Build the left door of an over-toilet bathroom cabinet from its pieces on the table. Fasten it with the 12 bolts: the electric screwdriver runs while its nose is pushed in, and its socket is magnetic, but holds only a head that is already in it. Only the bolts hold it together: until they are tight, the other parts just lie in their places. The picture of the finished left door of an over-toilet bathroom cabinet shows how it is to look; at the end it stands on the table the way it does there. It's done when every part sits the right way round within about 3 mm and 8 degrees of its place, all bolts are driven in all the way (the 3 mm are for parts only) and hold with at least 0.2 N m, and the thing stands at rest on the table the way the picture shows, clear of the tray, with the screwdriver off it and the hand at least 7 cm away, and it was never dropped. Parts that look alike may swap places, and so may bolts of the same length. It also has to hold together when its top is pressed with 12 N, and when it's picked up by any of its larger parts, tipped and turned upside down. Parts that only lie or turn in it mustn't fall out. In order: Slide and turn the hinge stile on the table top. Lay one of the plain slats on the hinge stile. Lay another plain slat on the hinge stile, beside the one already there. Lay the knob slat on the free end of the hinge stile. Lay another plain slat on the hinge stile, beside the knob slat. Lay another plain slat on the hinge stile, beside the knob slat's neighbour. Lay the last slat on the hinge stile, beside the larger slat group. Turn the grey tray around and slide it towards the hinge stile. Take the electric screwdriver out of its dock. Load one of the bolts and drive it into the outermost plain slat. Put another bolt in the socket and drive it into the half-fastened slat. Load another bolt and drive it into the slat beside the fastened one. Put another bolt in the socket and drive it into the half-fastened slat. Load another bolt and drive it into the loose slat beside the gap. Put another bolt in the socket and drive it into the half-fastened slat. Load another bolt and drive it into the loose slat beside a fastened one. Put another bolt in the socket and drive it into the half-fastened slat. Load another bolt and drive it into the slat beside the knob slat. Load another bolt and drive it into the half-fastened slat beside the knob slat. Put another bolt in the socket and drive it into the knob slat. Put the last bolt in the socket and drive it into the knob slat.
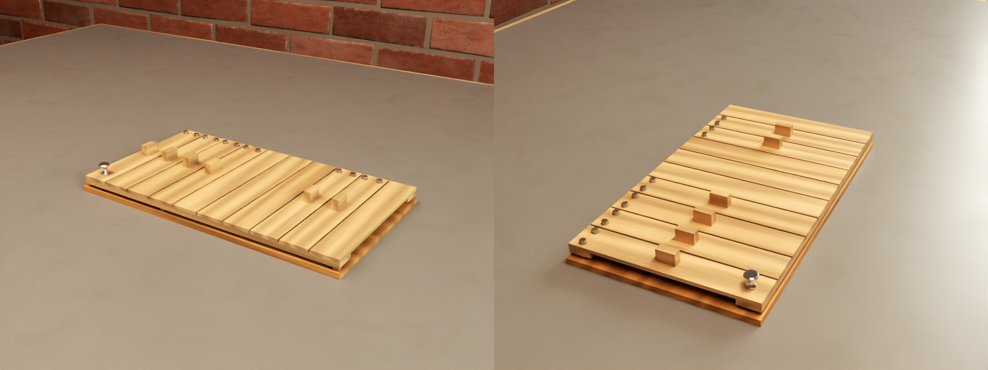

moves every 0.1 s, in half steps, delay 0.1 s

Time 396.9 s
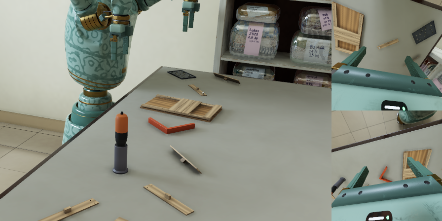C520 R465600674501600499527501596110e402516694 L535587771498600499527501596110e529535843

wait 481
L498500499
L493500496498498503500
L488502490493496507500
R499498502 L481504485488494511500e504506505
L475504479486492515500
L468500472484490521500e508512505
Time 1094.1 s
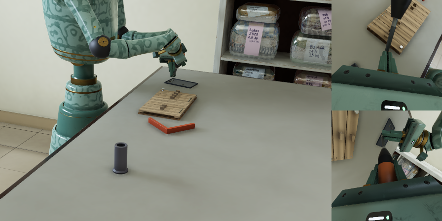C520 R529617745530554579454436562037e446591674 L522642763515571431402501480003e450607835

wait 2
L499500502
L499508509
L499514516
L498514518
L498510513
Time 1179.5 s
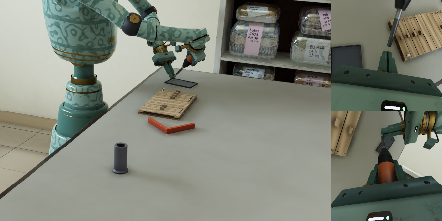C520 R541618752494566575450433555037e474571696 L523645765547574452428501431002e486582860

L507484490
L505486492
L507486493
L507488493493500493500
L507490493487500487500
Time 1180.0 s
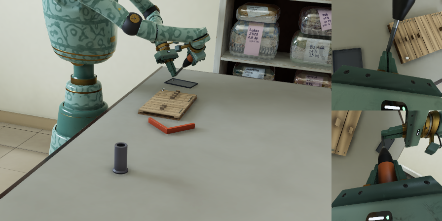C520 R541618751494566575450433555037e474570695 L525642763545576454428501431002e489580859

L507490497489500488500
hold
hold
L502492497
L502492497498500499496
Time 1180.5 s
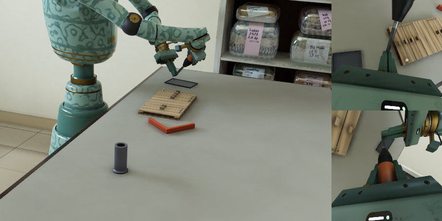C520 R541617751495565575450433555037e474570695 L525641763549572450428501431002e487581860

L501494496
L501498498
L499500502
L499502504
L497504505
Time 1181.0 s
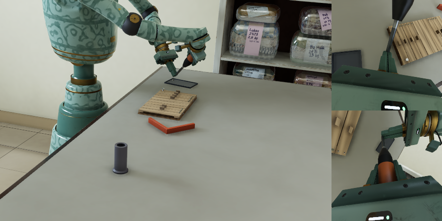C520 R541618751495565575450433555037e474571696 L525642763549572450428501431001e486581860

hold
hold
hold
hold
hold
hold
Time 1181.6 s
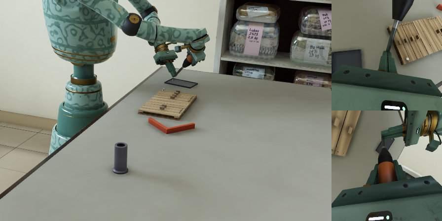C520 R541618752495565576450433555037e474571696 L525642764549571450428501431000e486581861

hold
hold
hold
hold
hold
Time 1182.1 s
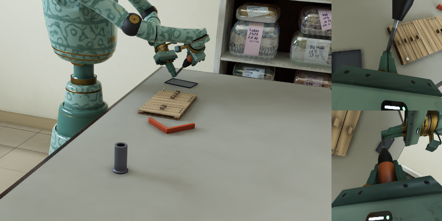C520 R541618752495565576450433555037e474571696 L525642764549571450428501431000e486581861

hold
hold
hold
hold
hold
